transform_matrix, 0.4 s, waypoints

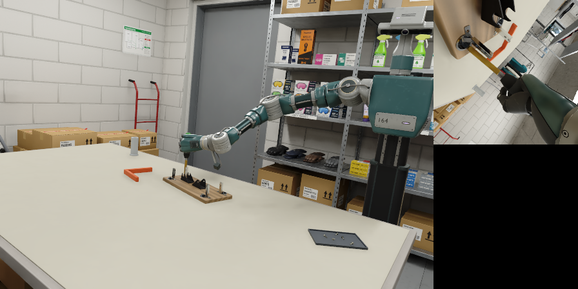R 380 -772 142, -51 -86 -8, 86 -49 -17, 0, tips 35 64 102, 20 38 68, 5 37 68, -9 32 64, -21 30 62. Base. Camera 1482 225 420, -79 -58 -18, -60 79 9
matrix: -0.109 0.855 -0.507 0.380 0.154 -0.489 -0.858 -0.772 -0.982 -0.172 -0.078 0.142; gripper: 0.000; thumb: 0.035 0.064 0.102; index: 0.020 0.038 0.068; middle: 0.005 0.037 0.068; ring: -0.009 0.032 0.064; little: -0.021 0.030 0.062
base: 0.000 0.000 0.000

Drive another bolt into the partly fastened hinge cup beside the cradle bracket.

matrix: -0.059 0.866 -0.497 0.372 0.118 -0.489 -0.865 -0.765 -0.991 -0.109 -0.073 0.143; thumb: 0.034 0.065 0.102; index: 0.021 0.045 0.056; middle: 0.005 0.043 0.056; ring: -0.010 0.041 0.054; little: -0.022 0.039 0.050
